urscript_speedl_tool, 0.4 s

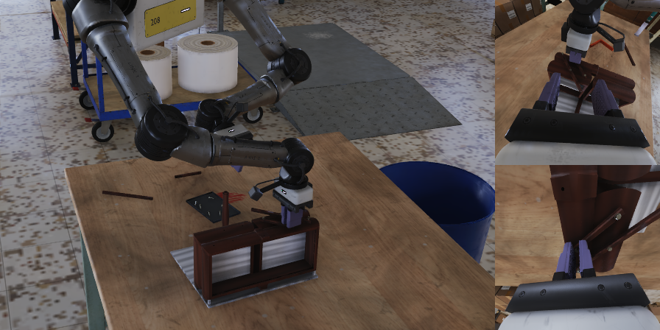R 131 995 1617, 0 100 0, -55 0 84, 10. L 23 900 1743, 60 36 -71, -76 0 -65, 54. Base. Camera 1174, 1 46 89, 100 -2 0

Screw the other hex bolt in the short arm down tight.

speedl(in_tool([-0.001, 0.002, 0.001, 0.00, 0.00, -2.25]), a=5) # right
rq_move(227) # right
speedl(in_tool([0.000, 0.000, 0.000, 0.00, 0.00, 0.00]), a=5) # left
rq_move(108) # left
set_base([0.000, 0.000, 0.000])
